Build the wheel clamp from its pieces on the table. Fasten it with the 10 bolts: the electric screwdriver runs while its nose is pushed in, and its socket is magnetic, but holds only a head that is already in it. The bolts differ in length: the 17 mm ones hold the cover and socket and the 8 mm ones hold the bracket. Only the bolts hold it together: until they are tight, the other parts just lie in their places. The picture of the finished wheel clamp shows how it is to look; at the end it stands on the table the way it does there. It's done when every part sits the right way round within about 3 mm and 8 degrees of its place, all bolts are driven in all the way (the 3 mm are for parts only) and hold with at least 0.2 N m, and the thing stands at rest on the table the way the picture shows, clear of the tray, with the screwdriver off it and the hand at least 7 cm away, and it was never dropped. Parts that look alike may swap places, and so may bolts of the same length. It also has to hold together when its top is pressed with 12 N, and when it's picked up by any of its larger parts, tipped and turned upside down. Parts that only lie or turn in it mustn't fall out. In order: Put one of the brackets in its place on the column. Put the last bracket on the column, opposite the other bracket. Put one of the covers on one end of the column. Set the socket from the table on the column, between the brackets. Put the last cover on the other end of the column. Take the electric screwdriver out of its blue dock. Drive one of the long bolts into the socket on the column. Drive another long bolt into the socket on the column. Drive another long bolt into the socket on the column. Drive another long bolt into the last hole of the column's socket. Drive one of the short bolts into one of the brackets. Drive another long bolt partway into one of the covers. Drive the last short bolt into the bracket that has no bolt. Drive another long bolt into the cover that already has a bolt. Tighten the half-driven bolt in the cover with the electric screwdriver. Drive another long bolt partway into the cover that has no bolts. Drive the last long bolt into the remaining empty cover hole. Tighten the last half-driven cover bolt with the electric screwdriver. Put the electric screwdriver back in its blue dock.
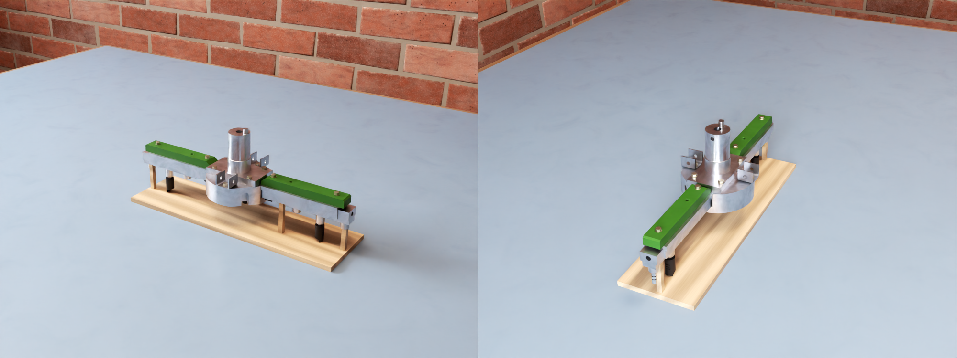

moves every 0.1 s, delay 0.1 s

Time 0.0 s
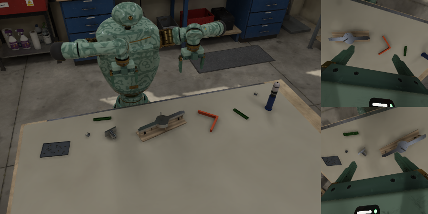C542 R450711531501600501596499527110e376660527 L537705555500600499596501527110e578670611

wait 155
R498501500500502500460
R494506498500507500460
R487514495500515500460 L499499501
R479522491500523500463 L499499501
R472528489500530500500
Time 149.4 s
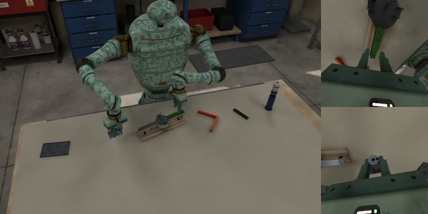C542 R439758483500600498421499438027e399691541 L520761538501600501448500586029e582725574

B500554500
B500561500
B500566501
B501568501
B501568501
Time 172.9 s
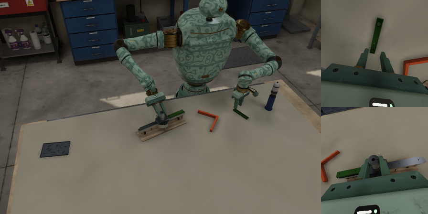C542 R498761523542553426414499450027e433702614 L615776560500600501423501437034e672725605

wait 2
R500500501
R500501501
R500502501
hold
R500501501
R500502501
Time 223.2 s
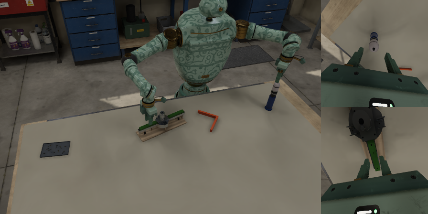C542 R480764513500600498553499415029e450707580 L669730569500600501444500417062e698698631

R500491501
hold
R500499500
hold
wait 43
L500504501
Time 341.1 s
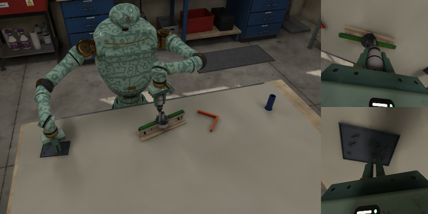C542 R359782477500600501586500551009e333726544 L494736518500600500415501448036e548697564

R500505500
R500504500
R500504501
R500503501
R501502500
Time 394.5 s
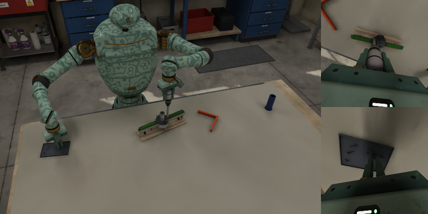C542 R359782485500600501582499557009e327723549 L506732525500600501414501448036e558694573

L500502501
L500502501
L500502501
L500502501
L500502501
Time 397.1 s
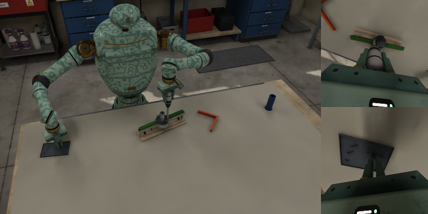C542 R359782485500600501582499557009e327723549 L506735525500600501414501448036e558696573

L501506501
L501504501
hold
hold
hold
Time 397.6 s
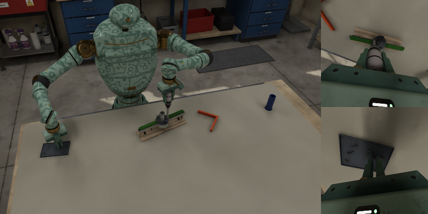C542 R359782485500600501582499557009e327723549 L506735525500600500414500448036e558697573

hold
Le500496500
L500504501
hold
hold
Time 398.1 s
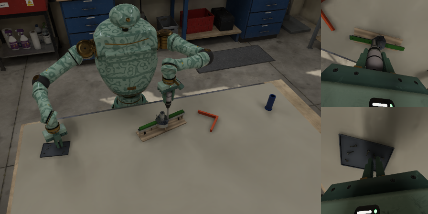C542 R359782485500600501582499557009e327723549 L506736525500600500414500448036e558696573

hold
hold
hold
L501504501
hold
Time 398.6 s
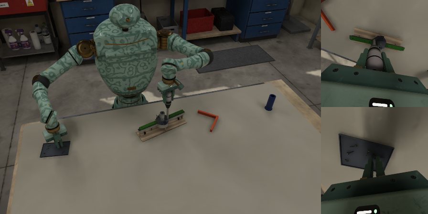C542 R359782485500600501582499557009e327723549 L506736525500600500414500448036e558696573

hold
hold
hold
L500504501
hold
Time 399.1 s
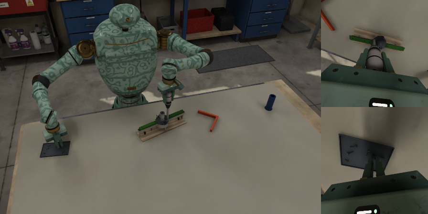C542 R359782485500600501582499557009e327723549 L506736525500600500414500448036e558696573

hold
hold
hold
R500501500
R501503501 L501504501
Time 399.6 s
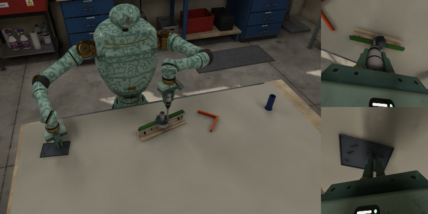C542 R359782485500600501582499557009e327723549 L506736525500600500414500448036e558696573

R501504501
R501504501
R500504501
R500504500
R500504500
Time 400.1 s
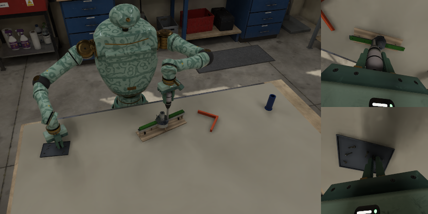C542 R359784485500600501582499557009e327724550 L506736525500600500414500448036e558696573

R500503500
R500502500 L500504501
R500501500
R500502500
hold
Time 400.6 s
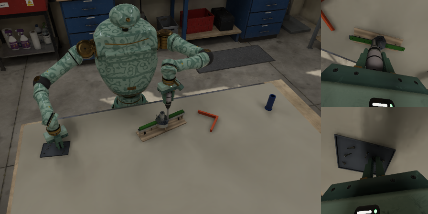C542 R359786485500600501582499557009e328725550 L506736525500600500414500448036e558696573

R500500500
hold
hold
hold
hold
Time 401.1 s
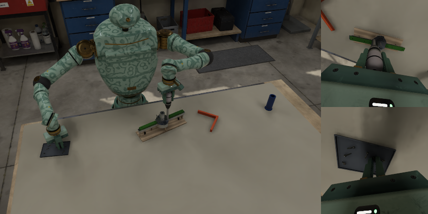C542 R359786485500600501582499557009e328725549 L506736525500600500414500448036e558696573

hold
hold
L501504501
hold
hold
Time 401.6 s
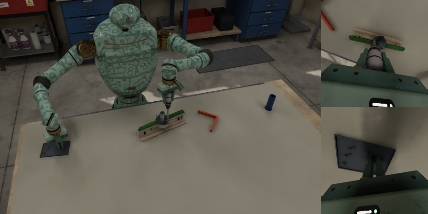C542 R359786485500600501582499557009e328725550 L506737525500600500414500448036e558696573

hold
hold
L500504501
R501499500
hold
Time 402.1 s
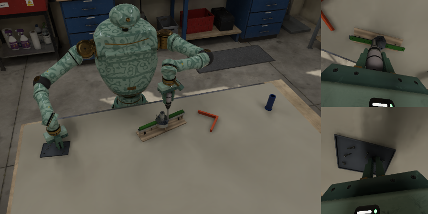C542 R359786485500600501582499557009e328725550 L506737525500600500414500448036e558696573

R501499499
hold
R500500499
L501504501
R500501500
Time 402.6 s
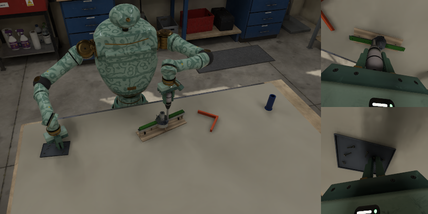C542 R359786484500600501582499557009e328725549 L506737525500600500414500448036e558696573

R500500500500500500491
hold
L500504501
hold
hold
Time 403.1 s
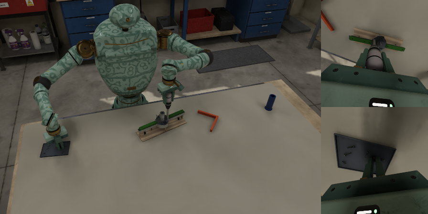C542 R359786484500600501582499557009e328725549 L506737525500600500414500448036e558697573

hold
hold
R500493501
R500485501 L501504501
R500480500
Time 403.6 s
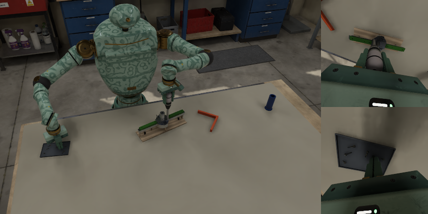C542 R359785484500600501582499557002e328725549 L506737525500600501415500448036e558697573

R500481500
R501488500
R500495500 L500504501
hold
hold
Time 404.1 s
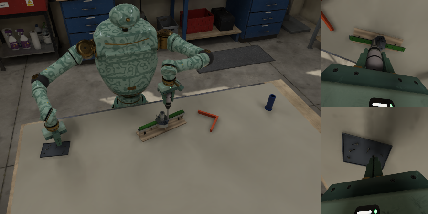C542 R359778484500600501582499557002e327722549 L506737525500600500414500448036e558697573

hold
hold
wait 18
R502499501500499500500
R509499504500491498500 L501502501501497500500
R518498507499481496500 L501498501501493500500
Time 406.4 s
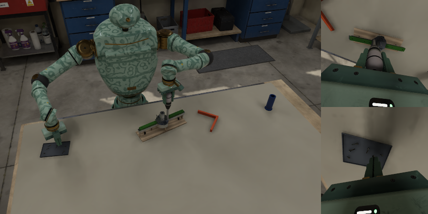C542 R360778485501600501581499559002e327722549 L506737525500600501415500448036e558697573

R531497513498469493500 L501489501
R541496518497459491500 L500480501
R547495520495454489500 L499476501
R549495519493452488500 L499477501
R548495519491452488500 L500473501
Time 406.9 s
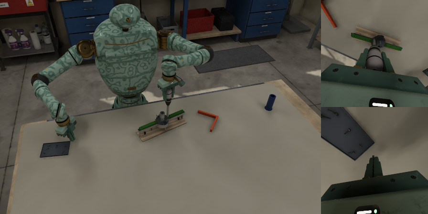C542 R378776493515599500527496596002e326722550 L506730525500600501418501443036e558691573

R548495519489452489500 L501464501
R546494520487454489500 L500460502
R546494519486456489500 L498462503
R546495518484457489500 L496474503499505504500
R547495518482456488500 L493488503499511509500
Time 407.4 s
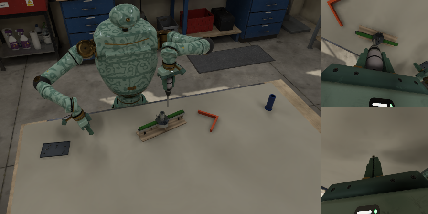C542 R399774501532595499454516587002e328725549 L506713526500600501418501443036e556678574

R548494518480456488500 L488508505497519516500
R548493519478457488500 L483523507495526521500
R549492519475458488500 L482530508493528523500
R549492519474459488500 L483528507492526522500e506563508
R548493518472460488500 L487520505493520517500
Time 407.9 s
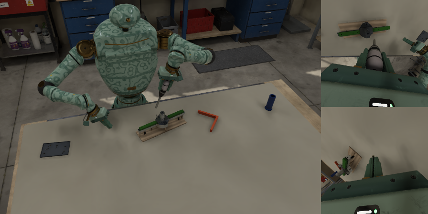C542 R427771511553585498416553509002e334730546 L498720528467595500407468481036e561696576

R549493518470461488500 L492513504495513511500
R548493518469463488500 L496505503497506505500
R547493518467464488500
R545493518466466488500
R544491518465467488500
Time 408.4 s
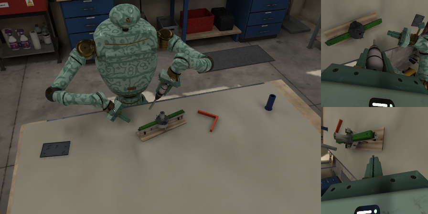C542 R452768519571570498450548428002e344737542 L495725530455589500411455499036e561710579

R544491518465470489500 L500499501500500501500
R542493517467473490500
R532495513474480492500
R519497507484488494500
R508499503492495497500
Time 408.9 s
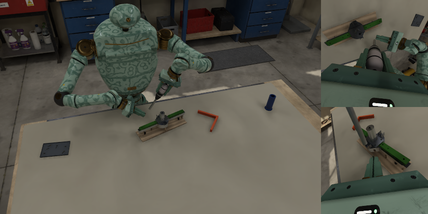C542 R473764527583556499497503400002e356741537 L495725530454589500411454499036e561711579

hold
R500500501
hold
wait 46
L499500500
L497504498
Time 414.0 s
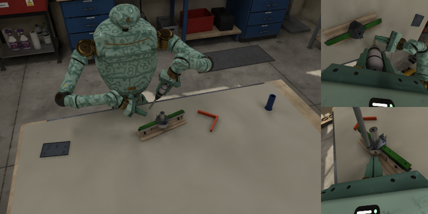C542 R474764527584555499500499400002e357742537 L495725530454589500411454499036e561711579

L494508497
L493510497
L493510498
R500499501 L495507499
R500498501 L497503500
